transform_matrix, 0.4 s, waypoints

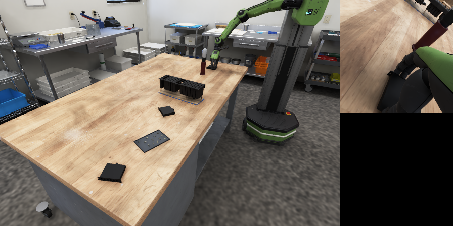R 158 -649 22, 0 2 -100, 96 -28 -1, 67, tips 15 7 124, 23 88 126, 6 89 125, -10 43 56. Base. Camera 1932 -581 606, -81 -23 -54, -27 96 0
matrix: 0.278 0.961 0.001 0.158 0.960 -0.278 0.022 -0.649 0.022 -0.006 -1.000 0.022; gripper: 0.067; thumb: 0.015 0.007 0.124; index: 0.023 0.088 0.126; middle: 0.006 0.089 0.125; ring: -0.010 0.043 0.056
base: 0.000 0.000 0.000

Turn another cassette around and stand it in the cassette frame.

matrix: 0.278 0.961 0.004 0.158 0.960 -0.278 0.022 -0.649 0.022 -0.002 -1.000 0.047; gripper: 0.044; thumb: 0.016 0.030 0.122; index: 0.023 0.075 0.125; middle: 0.006 0.077 0.124
